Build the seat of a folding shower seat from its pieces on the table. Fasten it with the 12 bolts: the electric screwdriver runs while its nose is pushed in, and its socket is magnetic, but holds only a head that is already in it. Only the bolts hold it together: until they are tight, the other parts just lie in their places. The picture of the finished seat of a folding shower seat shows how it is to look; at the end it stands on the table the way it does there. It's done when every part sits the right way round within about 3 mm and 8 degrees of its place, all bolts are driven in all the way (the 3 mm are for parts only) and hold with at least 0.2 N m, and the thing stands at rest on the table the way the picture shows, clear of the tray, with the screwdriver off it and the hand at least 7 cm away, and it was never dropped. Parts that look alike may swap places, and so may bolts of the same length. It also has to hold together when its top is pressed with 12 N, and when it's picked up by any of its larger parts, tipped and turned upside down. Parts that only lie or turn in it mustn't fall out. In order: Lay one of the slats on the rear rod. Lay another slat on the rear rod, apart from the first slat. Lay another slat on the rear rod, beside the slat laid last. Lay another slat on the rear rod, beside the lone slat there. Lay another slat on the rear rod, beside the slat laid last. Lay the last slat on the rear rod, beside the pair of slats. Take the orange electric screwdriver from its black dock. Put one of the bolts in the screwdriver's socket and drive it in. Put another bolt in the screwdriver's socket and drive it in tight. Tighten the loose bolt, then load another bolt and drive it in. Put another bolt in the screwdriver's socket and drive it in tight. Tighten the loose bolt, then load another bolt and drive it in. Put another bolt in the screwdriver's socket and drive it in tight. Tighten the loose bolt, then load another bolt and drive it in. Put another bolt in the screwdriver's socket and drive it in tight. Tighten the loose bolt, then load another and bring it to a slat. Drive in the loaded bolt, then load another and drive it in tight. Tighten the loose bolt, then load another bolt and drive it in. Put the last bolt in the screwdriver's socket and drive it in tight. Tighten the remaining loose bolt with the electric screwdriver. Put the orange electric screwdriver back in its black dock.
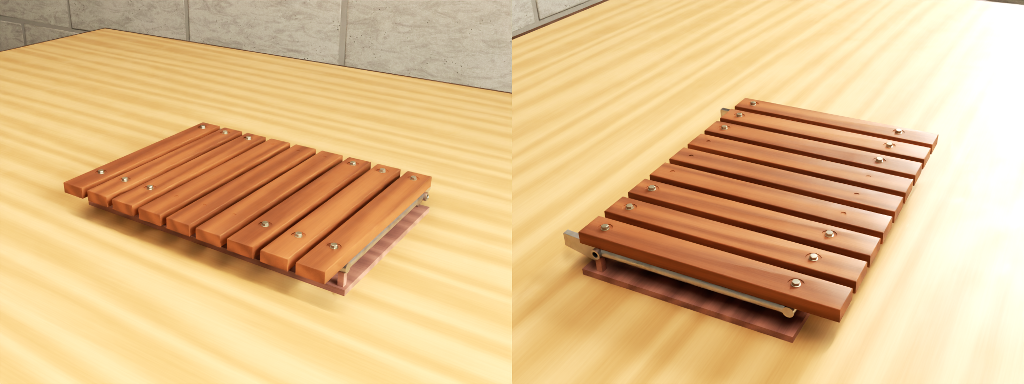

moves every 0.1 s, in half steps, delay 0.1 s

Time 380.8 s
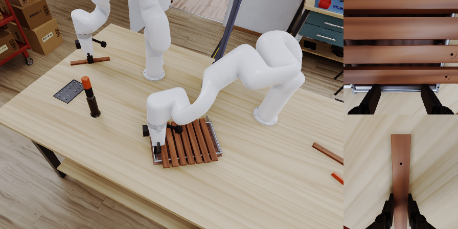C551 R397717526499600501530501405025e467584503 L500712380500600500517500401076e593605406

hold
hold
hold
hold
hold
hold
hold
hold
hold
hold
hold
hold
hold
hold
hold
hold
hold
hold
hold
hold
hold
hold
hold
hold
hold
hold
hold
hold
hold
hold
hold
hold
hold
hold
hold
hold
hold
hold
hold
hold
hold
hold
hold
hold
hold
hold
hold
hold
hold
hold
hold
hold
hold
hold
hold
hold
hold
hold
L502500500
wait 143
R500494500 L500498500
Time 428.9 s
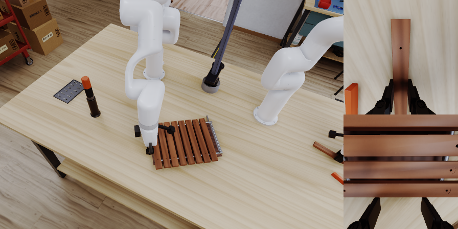C551 R491710379500600501517501401076e491591466 L711714374501600500565500576026e652582418

R491436503498506498503 L486440500500508502500
R491434515495520493503 L470450497500522500500
R487442530494538489496 L448466497500538500500
R484454546490552484500 L424484494502556500500
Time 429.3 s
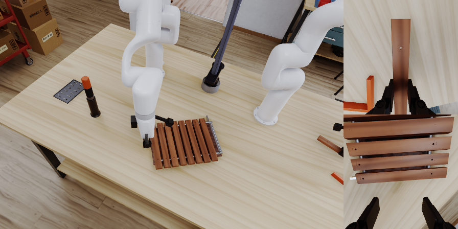C551 R489695382504600497502497400078e490585478 L705702373501600500577500564026e649580438

R486460550487560482492 L414492492502566500500
R481460554487566480500 L402496492502572500500
R481462554487564478500 L406496493500570502500
R481460554488564476500 L404494490500572502500
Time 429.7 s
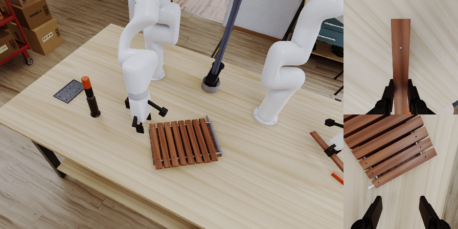C551 R485687393514598483457491410070e492580496 L686701371501600500598499520026e648582450

R483462554490562472496 L406496493500570500500
R483462554493560470500 L406496493500570500500
R481460554495560469500e507508592 L408496491500570502500
R483460556496560465500 L404496490500570502500
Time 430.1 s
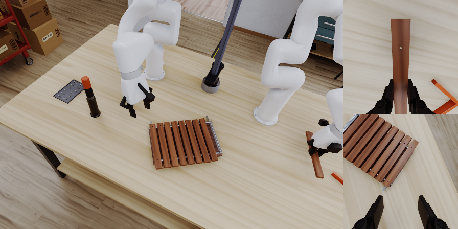C551 R482680403522593470424498435066e493580511 L668700370501600500597499474026e649584457

R481462554496556465496 L404496492500568502500
R479462555498558461500 L400494492500572500500e536506502
R483462554501554460500 L405496497502570500500
R481460556501554458500 L407496501502572502500
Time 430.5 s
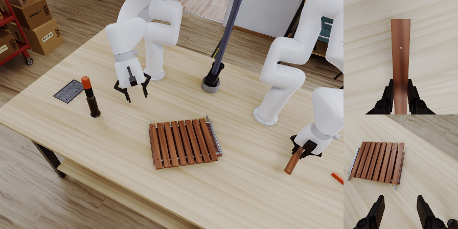C551 R477670416532584455406524477062e498586535 L646699368501600500567499425026e657585459

R483460554501552456496 L410496507500572502500
R481462554502552452500 L410496518500572502500
R477468551504548452500 L413498526500568502500
R470474546506548450500 L412496530500570502500
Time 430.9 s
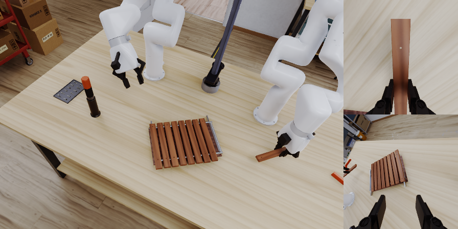C551 R473663428539572443417555513058e508595548 L627698371500600500520500402026e663586456

R464484537506544450497 L413498534502570500500
R454496531507542446507 L413498534502570500500
R447506528507540444500 L413498536502572500500
R444514521507538444500 L413496534500570502500
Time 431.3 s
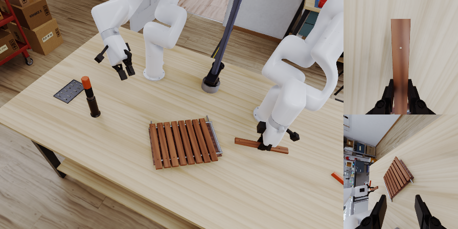C551 R464661434545559433451579537055e512594545 L608698378501600500468500405026e666586450

R437518516510538441497 L409494536500570502500
R435524514510534439500 L409494534502570502500
R435522514510532441500 L414496532502570500500
R435522514512530437500 L411496534502572502500
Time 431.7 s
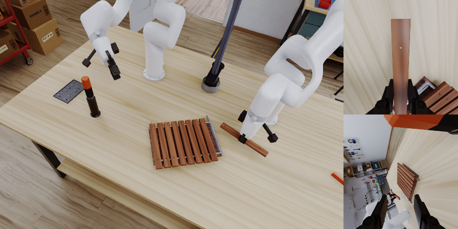C551 R451665437548544424500586551052e500585532 L589697385501600500425501434026e663583439

R433520511512526437500 L415498537500570502500
R435524512510522437500 L423502534500562500500
R435526512511522435500 L430506529500556500500
R438524510513518435500 L455516517502536502500
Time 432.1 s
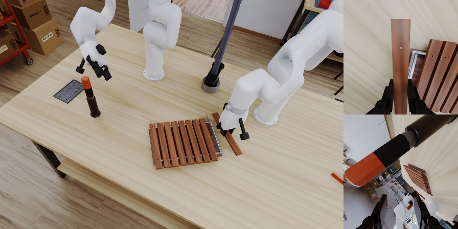C551 R437670440551528419547570554052e482580507 L573697392501600500403501475026e652580432

R436522510513516435500 L477528506502518502500
R438522510511512433500 L492536499
R437524512511510431500 L498536498
R440524510511508433500 L502524500
